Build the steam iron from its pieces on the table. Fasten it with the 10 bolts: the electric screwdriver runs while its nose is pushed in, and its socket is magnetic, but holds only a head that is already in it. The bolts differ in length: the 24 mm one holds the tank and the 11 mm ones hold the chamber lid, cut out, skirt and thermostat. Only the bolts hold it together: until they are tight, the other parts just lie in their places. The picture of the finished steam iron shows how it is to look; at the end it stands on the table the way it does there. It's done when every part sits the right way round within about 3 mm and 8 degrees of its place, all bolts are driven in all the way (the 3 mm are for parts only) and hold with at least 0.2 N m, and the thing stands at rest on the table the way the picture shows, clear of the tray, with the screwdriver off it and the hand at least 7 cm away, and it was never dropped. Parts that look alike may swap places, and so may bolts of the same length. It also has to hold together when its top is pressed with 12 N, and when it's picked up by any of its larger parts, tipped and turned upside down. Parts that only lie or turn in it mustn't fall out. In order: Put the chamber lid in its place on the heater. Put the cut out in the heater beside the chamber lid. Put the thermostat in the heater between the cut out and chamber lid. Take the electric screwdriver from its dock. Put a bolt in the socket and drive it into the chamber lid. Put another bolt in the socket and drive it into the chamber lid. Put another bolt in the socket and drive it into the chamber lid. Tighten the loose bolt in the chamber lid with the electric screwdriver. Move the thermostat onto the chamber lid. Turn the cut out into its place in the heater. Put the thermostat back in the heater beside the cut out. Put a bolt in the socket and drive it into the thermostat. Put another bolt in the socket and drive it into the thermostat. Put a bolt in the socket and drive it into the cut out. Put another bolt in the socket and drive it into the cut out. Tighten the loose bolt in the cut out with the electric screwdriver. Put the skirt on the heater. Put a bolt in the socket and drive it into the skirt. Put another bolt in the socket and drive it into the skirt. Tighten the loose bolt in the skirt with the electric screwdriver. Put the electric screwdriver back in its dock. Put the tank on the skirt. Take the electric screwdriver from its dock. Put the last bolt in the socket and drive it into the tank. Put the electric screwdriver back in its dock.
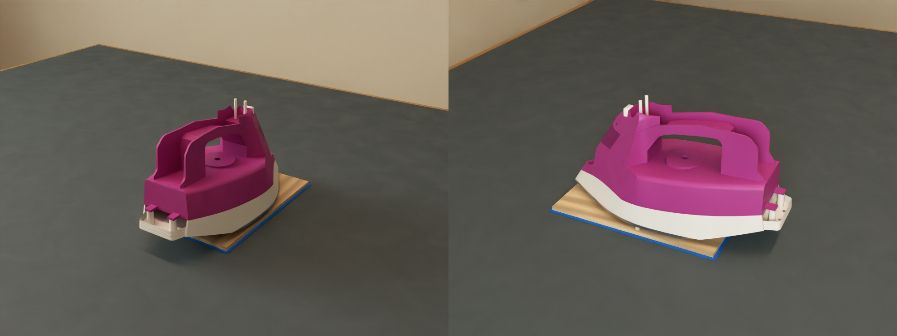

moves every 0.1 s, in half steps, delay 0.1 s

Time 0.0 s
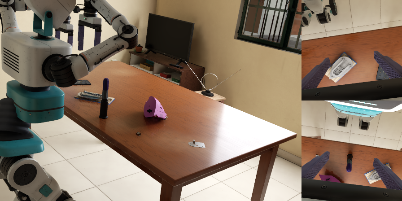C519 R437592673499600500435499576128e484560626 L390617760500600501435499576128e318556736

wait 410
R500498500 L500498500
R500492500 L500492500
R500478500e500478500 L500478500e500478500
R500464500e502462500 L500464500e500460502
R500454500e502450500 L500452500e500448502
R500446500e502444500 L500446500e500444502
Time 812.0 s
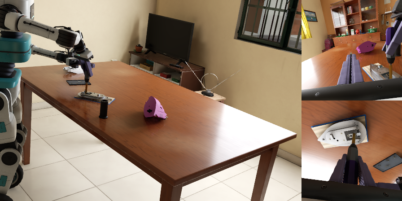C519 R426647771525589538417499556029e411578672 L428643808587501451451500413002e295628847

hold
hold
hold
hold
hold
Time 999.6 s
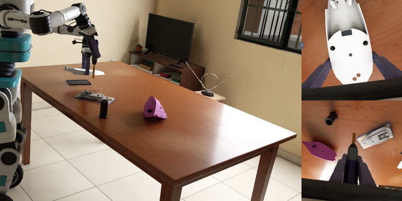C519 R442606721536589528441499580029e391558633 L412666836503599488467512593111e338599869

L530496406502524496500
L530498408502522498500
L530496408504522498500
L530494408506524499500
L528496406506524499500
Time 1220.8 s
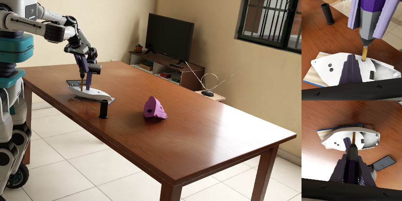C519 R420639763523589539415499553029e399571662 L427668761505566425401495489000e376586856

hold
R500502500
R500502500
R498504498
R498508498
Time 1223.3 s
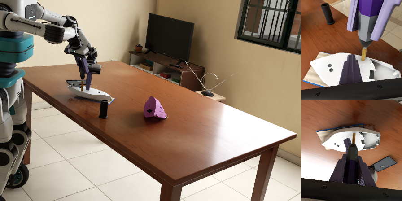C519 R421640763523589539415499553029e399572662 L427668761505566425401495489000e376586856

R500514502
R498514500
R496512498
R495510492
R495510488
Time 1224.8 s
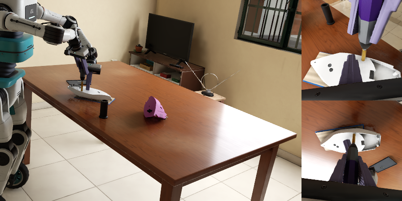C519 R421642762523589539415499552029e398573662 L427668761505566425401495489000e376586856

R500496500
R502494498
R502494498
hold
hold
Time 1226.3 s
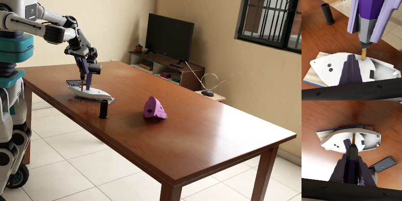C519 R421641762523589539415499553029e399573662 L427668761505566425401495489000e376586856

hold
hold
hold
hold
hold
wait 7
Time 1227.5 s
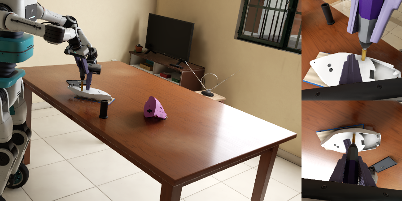C519 R421641762523589539415499553029e399573662 L427668761505566425401495489000e376586856

hold
hold
hold
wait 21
R500500498
R500504496
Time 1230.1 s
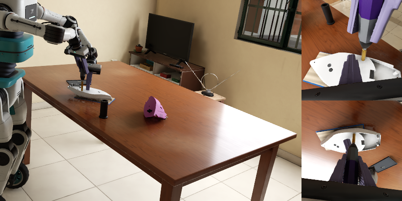C519 R421641762523589539415499553029e399573662 L427668761505566425401495489000e376586856

R501506494
R499510494
R499514494
R501518494
R501518494
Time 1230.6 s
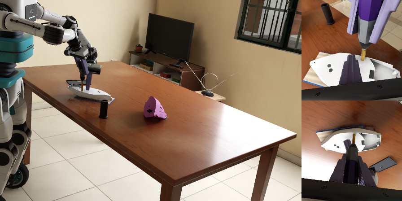C519 R421642762524589540415499552029e398573661 L427668761505566425401495489000e376586856

L500500500
hold
hold
R498510496
hold
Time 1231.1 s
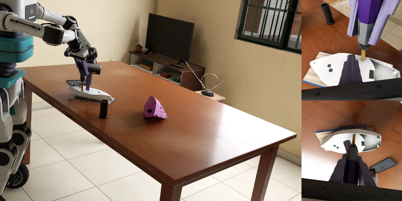C519 R421643762523588540415499552029e398574661 L427668761505566425401495489000e376586856

R501510494
hold
R505508494
R505506494
R504502498
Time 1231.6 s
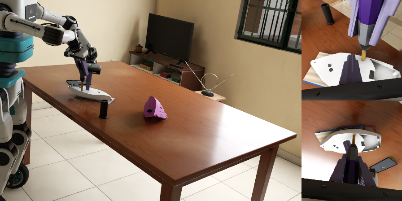C519 R421643762523588541415498552029e398574661 L427668761505566425401495489000e376586857

R502498500
R500498502
hold
hold
hold
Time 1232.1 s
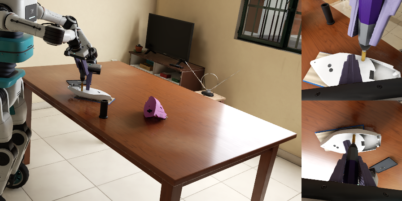C519 R421643762523589540415499553029e398574662 L427668761505566425401495489000e376586857

hold
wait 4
R500502498
R500506496
R501510494
R501512494
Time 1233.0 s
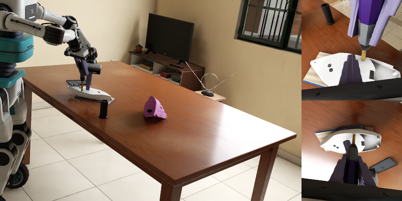C519 R421643762523589540415499553029e398574662 L427668761505566425401495489000e376586857

R501512494
R501512494
R501512494
hold
hold
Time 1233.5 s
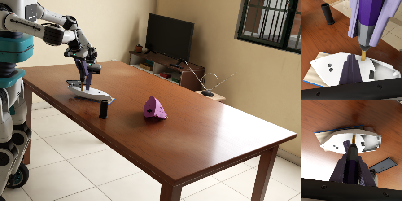C519 R421644762523589540415499552029e398574661 L427668761505566425401495489000e376586857

R501512494
hold
hold
hold
hold
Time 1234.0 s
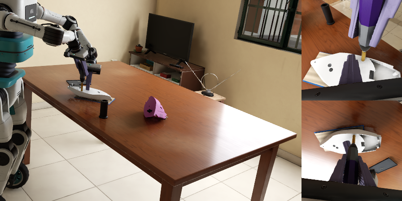C519 R421644762523588540415499552029e398575661 L427668761505566425401495489000e376586856

hold
R501512494
hold
hold
R501512494
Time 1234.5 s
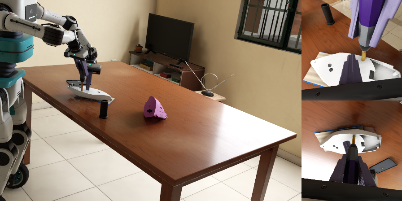C519 R421644762523588540415499552029e398575661 L427668761505566425401495489000e376586856

hold
hold
hold
hold
hold
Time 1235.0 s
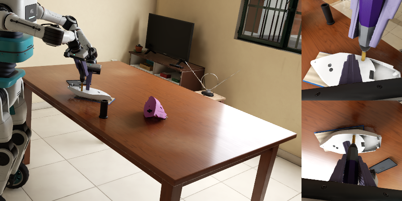C519 R420644762523588540415499552029e398575661 L427668761505566425401495489000e376586857

hold
R501512494
R500512496
hold
hold
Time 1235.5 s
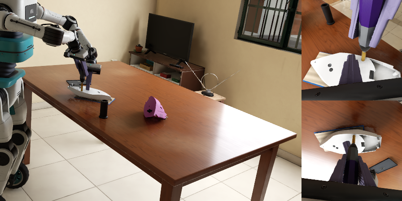C519 R420645762523588540415499552029e398575661 L427668761505566425401495489000e376586857

hold
R501512494
hold
hold
hold
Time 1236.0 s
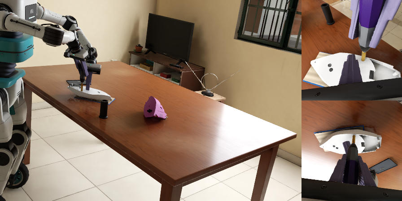C519 R420645762523588540415499552029e398575661 L427668761505566425401495489000e376586857

hold
hold
hold
R501512494
hold
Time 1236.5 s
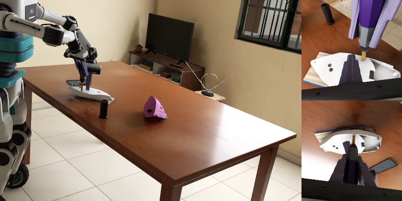C519 R420645762523588540415499552029e398575661 L427668761505566425401495489000e376586857

hold
hold
R499512494
hold
hold
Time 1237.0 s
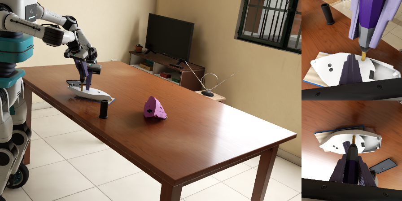C519 R420645762523588540415499552029e398575661 L427668761505566425401495489000e376586857

hold
hold
hold
hold
hold
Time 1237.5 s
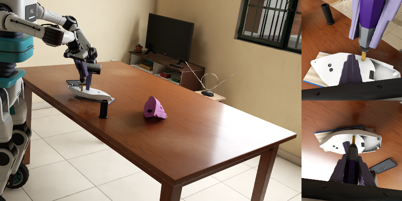C519 R420645762523588541414499551029e398575661 L427668761505566425401495489000e376586857

hold
hold
hold
hold
hold
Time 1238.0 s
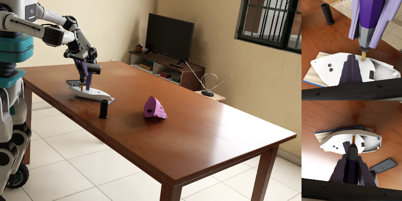C519 R420645762524588540415499552029e398575661 L427668761505566425401495489000e376586857

hold
hold
hold
hold
L502506500
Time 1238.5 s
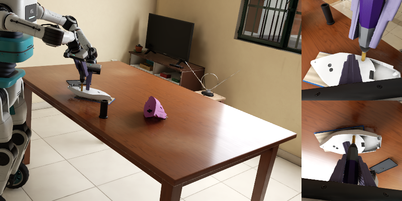C519 R420645762524588540415499552029e398575661 L427668761505566425401495489000e376586857

L504512502
L504514502
L502514502
L498514504
L495520506
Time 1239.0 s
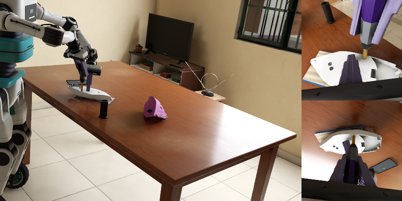C519 R420645762524588540415499552029e398575661 L428670761505565424401495489000e376588856

L493526509
L491532509
L489538511
L489544513
R500506496 L487548515
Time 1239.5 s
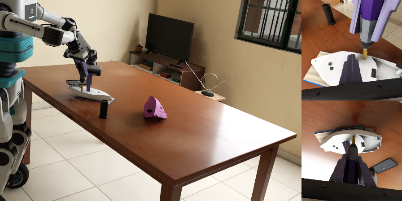C519 R420645762524588541415499552029e398575661 L428670761506563422401496489000e374589856

R502500498 L487554515
R504494500 L485554515
R504486504
R505474506
R505464508
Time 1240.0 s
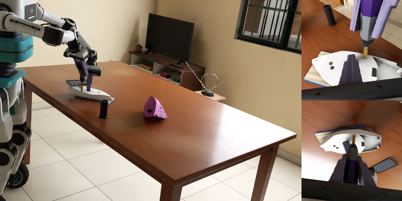C519 R420644762524589540415499553029e398575662 L428670761506562421401496489000e373591856

R505454508
R503444506
R504436504
R500456498
R499496488 L483548509e513496491
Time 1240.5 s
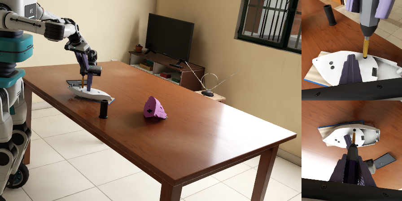C519 R421635764524589539415500552029e399570663 L428670762507562422401497489000e373591856

L485538507
L488524503
L490510501
L494498497
L501488494
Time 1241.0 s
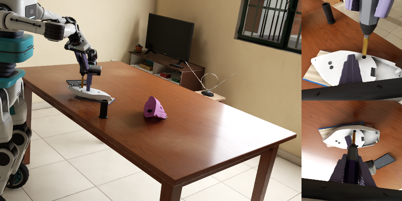C519 R421635763524589539415499553029e399569662 L427670762505564424401495489000e375588857

L503486494
hold
R498500500
L500500500
hold
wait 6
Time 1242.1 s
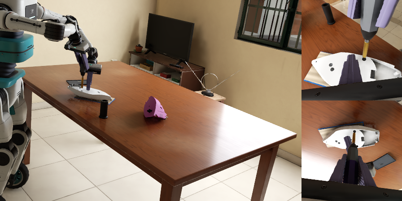C519 R421635762523589539415499553029e399569662 L428668761505566425401495489000e376586856

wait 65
L500494502
L499486506
R500494502 L501476512
R502488504 L500470518500502500500
R505484516 L509472531502506496500
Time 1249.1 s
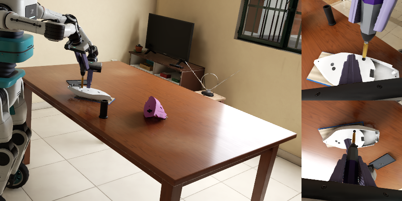C519 R421634763523589539415499553029e399569662 L428664763504566425401495490000e375584858

R509484535 L520478544503508494500
R514488551 L528490551503514494500
R517494564 L532504551503522494500
R515504560 L531508533500530496500
R510512549 L523506510498534502500
